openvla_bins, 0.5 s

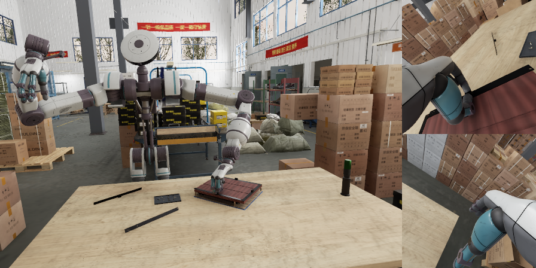R -682 -153 1043, 3 98 19, 14 18 -97, 119, tips 21 -13 152, 30 130 154, 6 130 155. L 88 327 1363, -6 100 -1, 47 4 88, 0, tips 24 -44 132, 28 -67 135, 9 -56 79. Base. Camera 630, -3 -98 -19

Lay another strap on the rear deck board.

128 128 128 128 128 128 255 128 128 128 128 128 128 128 128 128 132 128 130 128 126 128 1 128 128 128 128 128 128 128 128 128 128 128 128
